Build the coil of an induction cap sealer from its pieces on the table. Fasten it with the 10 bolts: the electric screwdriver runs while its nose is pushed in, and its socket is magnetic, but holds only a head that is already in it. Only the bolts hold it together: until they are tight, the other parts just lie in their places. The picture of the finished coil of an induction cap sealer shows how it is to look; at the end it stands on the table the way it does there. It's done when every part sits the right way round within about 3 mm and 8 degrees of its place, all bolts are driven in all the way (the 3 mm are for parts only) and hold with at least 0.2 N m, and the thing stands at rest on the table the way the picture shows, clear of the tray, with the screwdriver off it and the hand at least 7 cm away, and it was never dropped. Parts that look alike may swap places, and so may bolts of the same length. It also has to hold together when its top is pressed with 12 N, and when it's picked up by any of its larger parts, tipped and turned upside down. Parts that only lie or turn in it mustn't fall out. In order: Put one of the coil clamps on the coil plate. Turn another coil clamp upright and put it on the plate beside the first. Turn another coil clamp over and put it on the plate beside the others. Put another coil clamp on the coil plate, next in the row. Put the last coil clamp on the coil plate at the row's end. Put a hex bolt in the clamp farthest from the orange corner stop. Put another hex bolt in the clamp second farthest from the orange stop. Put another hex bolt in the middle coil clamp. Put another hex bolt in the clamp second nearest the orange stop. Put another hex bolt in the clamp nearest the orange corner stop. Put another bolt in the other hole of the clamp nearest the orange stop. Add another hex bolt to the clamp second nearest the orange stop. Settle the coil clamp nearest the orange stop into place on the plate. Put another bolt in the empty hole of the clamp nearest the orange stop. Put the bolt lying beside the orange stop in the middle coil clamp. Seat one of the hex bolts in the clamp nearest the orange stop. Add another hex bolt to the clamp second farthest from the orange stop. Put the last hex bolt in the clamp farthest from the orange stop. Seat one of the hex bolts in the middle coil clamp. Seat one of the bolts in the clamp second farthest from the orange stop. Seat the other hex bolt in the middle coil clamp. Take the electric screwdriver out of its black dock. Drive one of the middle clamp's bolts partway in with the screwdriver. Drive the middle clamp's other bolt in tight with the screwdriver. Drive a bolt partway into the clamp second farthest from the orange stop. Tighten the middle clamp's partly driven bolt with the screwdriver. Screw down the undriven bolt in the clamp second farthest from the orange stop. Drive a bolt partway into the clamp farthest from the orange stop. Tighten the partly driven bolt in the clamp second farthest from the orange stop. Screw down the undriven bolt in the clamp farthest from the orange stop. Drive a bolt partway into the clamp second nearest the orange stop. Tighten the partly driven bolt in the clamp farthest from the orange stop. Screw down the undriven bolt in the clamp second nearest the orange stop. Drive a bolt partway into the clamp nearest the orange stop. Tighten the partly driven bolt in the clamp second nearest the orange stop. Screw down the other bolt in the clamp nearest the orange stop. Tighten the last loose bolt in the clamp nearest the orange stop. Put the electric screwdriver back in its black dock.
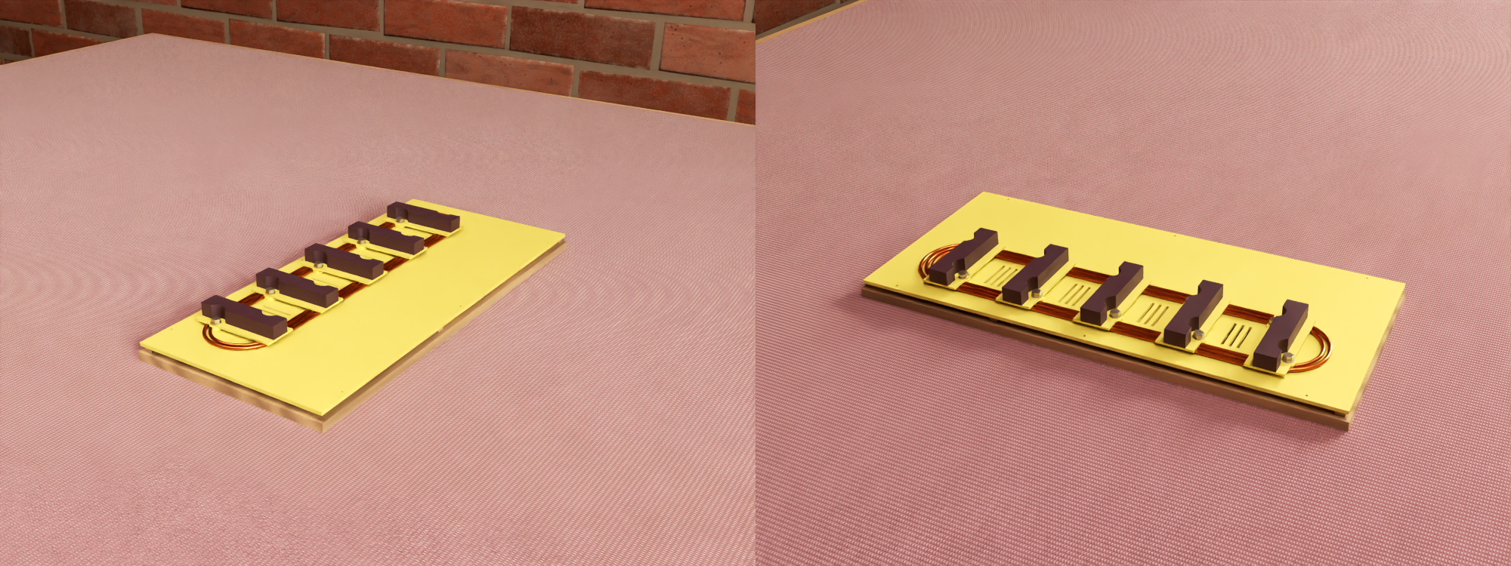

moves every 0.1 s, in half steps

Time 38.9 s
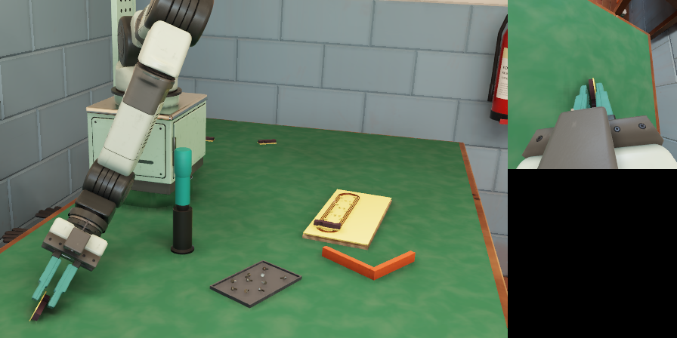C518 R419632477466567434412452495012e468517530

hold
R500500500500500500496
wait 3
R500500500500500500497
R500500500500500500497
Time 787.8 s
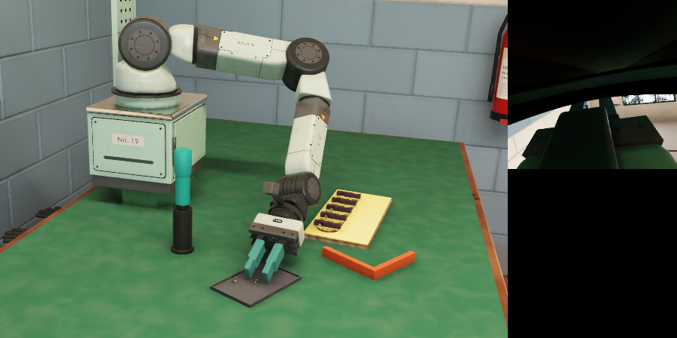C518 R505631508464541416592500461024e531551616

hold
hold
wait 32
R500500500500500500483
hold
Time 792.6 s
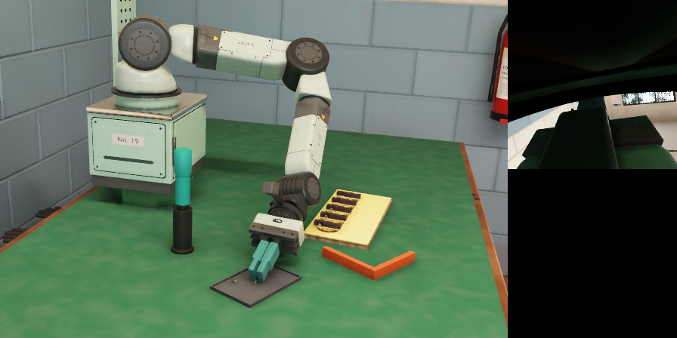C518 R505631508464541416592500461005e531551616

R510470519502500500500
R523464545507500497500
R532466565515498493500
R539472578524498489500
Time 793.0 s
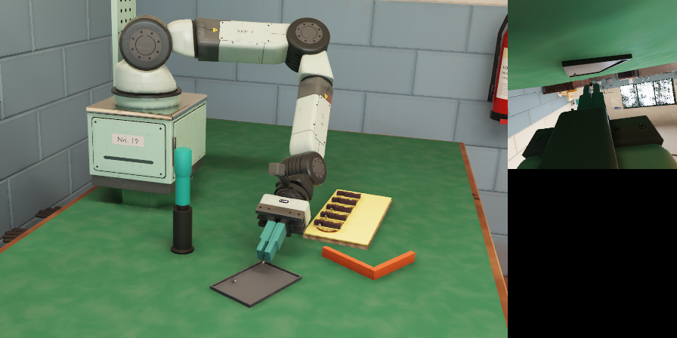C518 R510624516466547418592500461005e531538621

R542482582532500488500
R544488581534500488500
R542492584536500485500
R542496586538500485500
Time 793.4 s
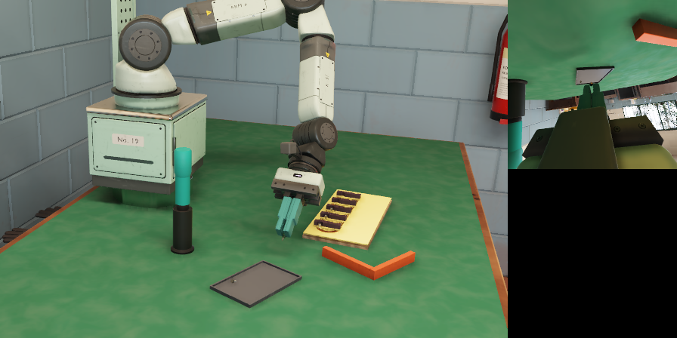C518 R519621535473568432593500462005e526512618

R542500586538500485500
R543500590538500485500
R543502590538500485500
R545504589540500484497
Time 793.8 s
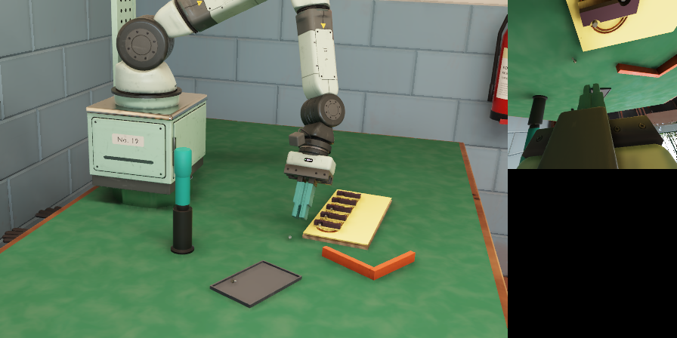C518 R527620551481585451593500463005e519495608

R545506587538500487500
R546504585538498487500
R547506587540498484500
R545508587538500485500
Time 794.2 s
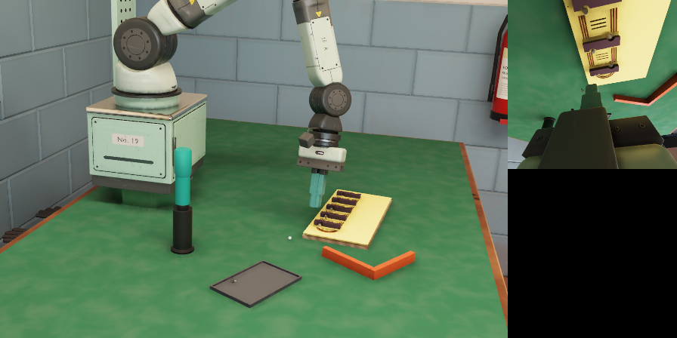C518 R538621573492598480593500464000e512489595

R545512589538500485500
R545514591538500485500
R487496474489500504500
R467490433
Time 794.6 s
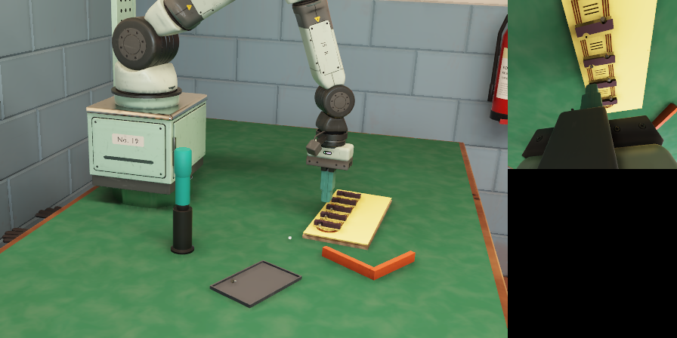C518 R545623587500600499593500464000e511490589

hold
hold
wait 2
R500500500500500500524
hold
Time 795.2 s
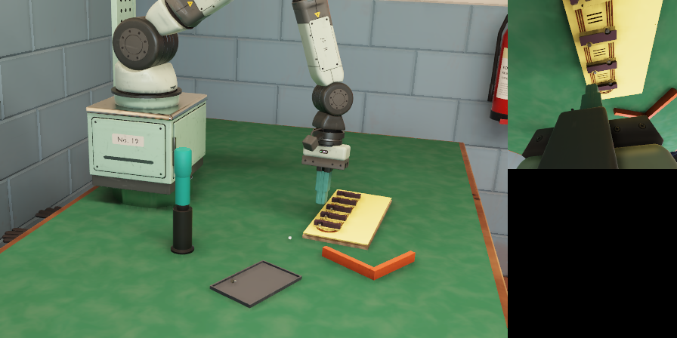C518 R541622579496599488593500464000e511489591

hold
hold
hold
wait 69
R500498500
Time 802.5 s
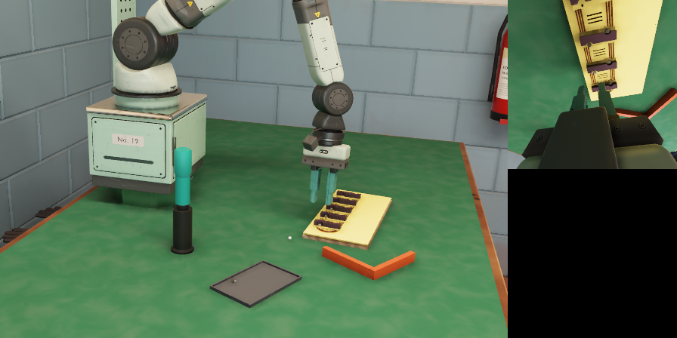C518 R541622579496599488593500464024e511489591

R500492498
R495486493498500500521
R480486479493500503500
R465490464485500507540
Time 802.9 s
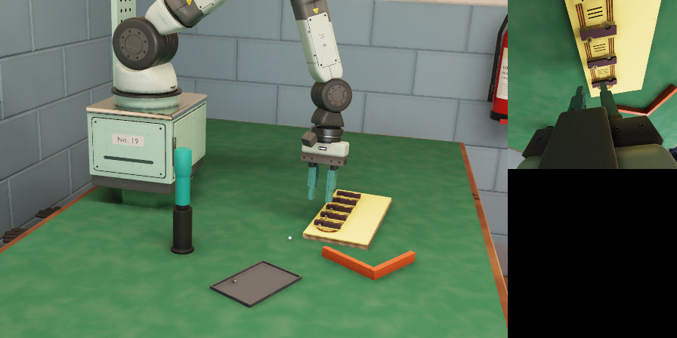C518 R539619577495599486593500465036e510487592

R450496448476500511540
R444500441470500512539
R445502443469500510500
R453504454475500509500
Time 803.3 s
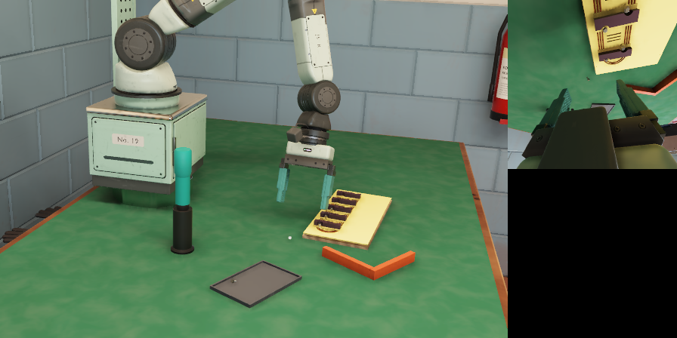C518 R528619565487593466593500464090e514488604

R470506471487500506500
R485508485494500503500
hold
hold
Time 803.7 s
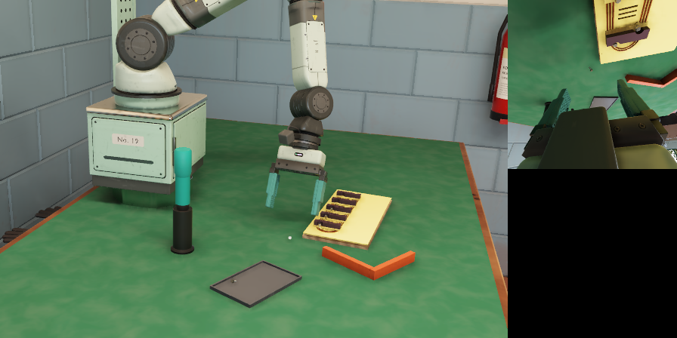C518 R524621561485591461593500464090e516491608

hold
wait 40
R498502500500500500493
R500508498506496497500
R500516498513488495500
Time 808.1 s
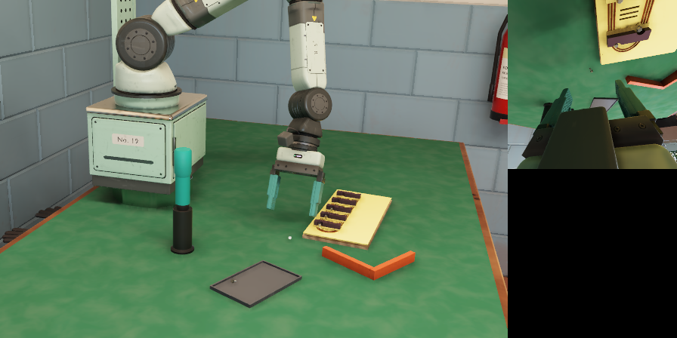C518 R524621561486591462594500465083e516491608

R500524498523478494493
R500530498533468492500
R500532498537464493493
R502530498538466495500
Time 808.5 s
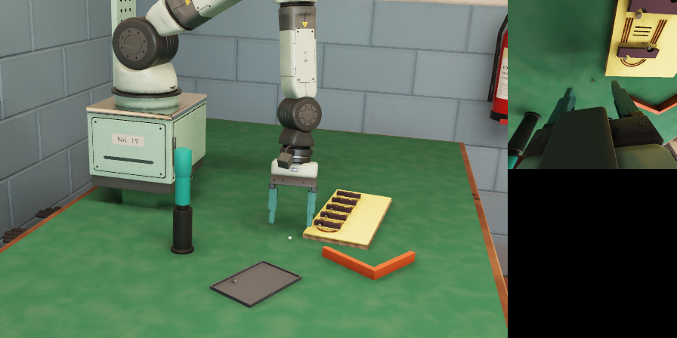C518 R523628561497599484599501490069e511491587

R501530496534470496493e435522349
R502528498526476497500
R502522502514486499493
R500514500
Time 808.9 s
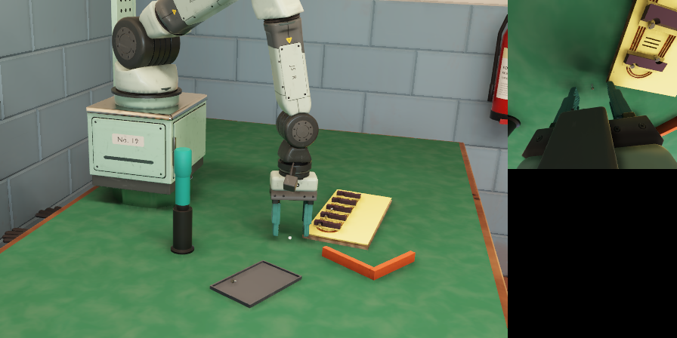C518 R524633560500600500600500504054e501496563

R500508502502500500493
hold
R496508501500502502493
hold
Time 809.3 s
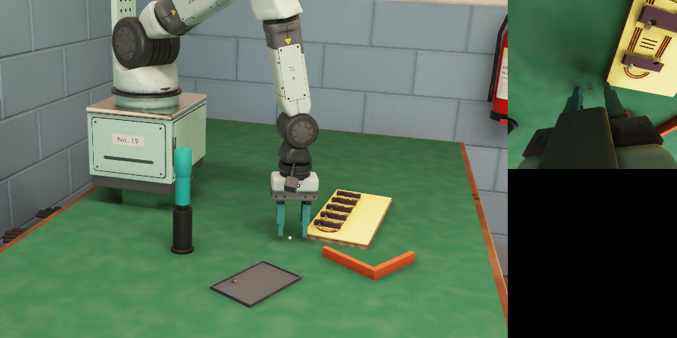C518 R525633560501600500600499504041e500496562

R494506499499500504493
hold
R492508499500502502495
R492508499500502502500
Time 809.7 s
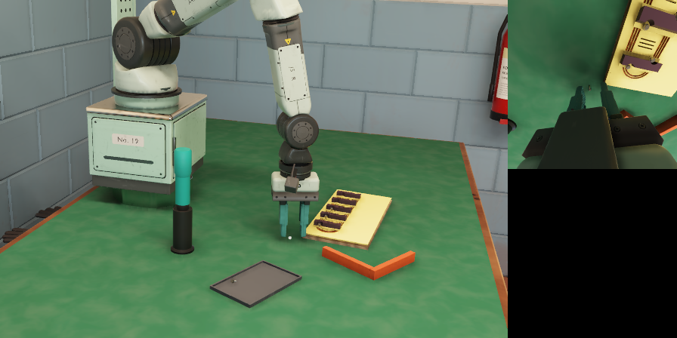C518 R525633560502600501600498504031e500497562

hold
R490506500
hold
hold
hold
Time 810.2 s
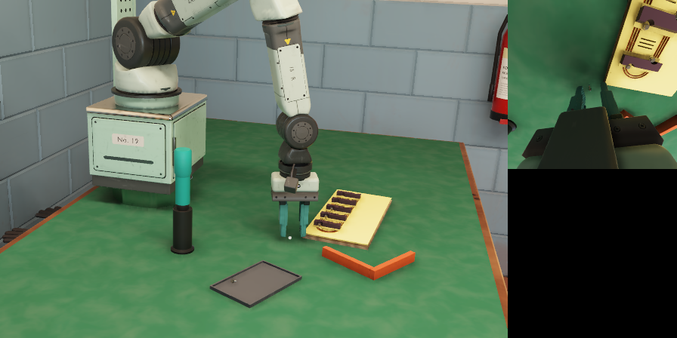C518 R525633560502600501600498504031e500497562

hold
hold
hold
hold
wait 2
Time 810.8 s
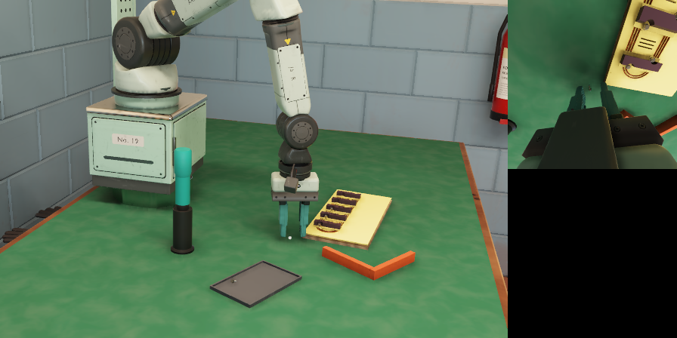C518 R525633560502600501600498504031e500497562

hold
hold
hold
hold
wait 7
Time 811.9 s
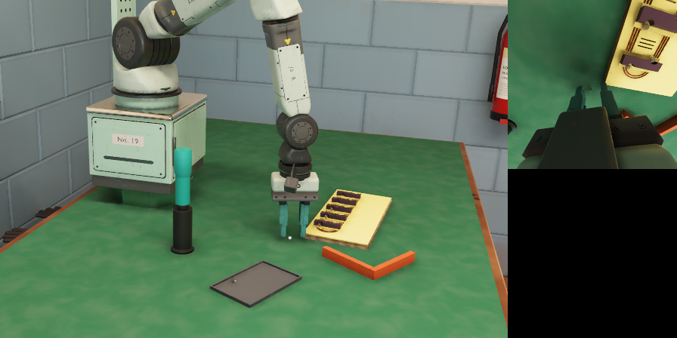C518 R525633560502600501600498504031e500497562

hold
hold
hold
hold
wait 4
